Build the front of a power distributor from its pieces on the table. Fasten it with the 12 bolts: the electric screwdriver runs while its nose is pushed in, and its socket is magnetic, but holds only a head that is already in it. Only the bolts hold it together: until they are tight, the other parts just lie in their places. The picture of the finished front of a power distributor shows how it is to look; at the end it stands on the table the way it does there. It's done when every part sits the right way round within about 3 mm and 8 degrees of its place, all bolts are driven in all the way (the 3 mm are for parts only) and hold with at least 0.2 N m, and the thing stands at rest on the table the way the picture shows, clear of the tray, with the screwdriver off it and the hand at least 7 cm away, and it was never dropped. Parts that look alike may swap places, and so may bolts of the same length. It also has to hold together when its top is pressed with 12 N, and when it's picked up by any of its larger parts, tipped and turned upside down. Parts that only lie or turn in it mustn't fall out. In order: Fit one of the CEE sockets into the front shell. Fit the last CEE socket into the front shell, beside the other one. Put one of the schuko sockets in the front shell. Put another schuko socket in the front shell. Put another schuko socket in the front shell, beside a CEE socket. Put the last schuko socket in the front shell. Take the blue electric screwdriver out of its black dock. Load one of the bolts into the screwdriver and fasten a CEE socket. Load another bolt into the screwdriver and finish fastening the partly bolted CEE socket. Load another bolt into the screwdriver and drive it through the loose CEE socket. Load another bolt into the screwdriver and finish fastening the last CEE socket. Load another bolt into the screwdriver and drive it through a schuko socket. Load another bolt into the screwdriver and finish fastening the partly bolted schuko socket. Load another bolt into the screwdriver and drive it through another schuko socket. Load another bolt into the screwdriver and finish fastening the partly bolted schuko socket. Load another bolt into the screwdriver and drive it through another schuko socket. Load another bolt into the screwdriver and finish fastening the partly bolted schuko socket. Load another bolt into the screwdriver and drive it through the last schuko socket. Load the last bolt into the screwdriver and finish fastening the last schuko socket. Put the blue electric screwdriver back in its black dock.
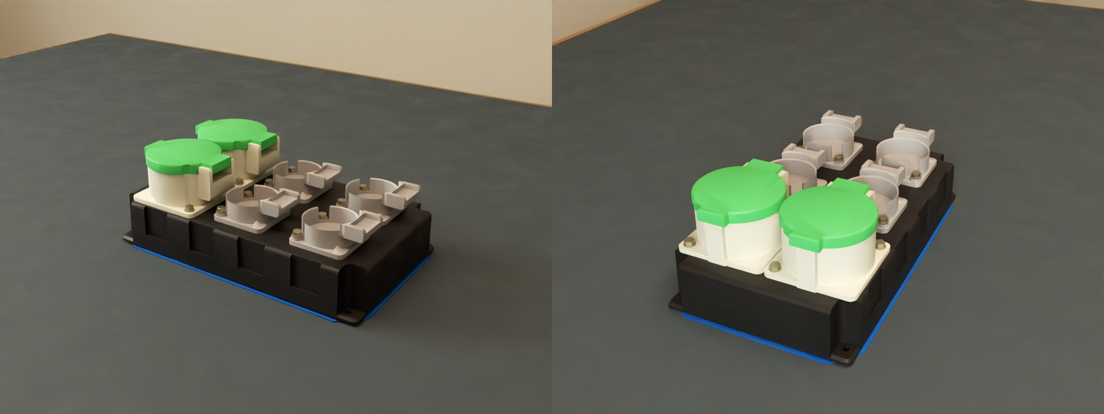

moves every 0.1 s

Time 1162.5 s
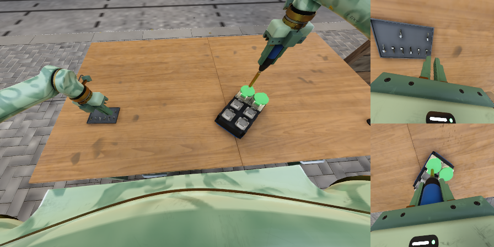C563 R578577350497600501599503510036e615534287 L407624320514599504599486495009e371552255

R531511506 L478514497496487513500
R519512503 L487513497497493508500
R509510501 L495510498498497504500
R503505500 L499506499
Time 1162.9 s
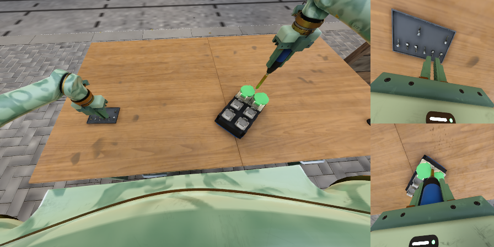C563 R588582352497600502599503510036e617537285 L401628319501600501600499508009e373553257

hold
hold
L500499499
hold
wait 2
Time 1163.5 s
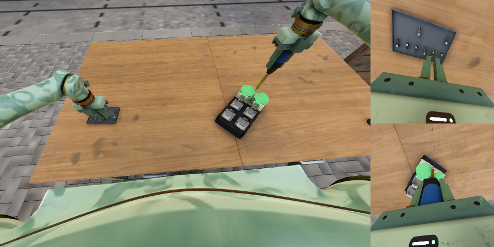C563 R588583352497600502599503510036e617537285 L400629319500600500600500508009e373553257

hold
hold
hold
hold
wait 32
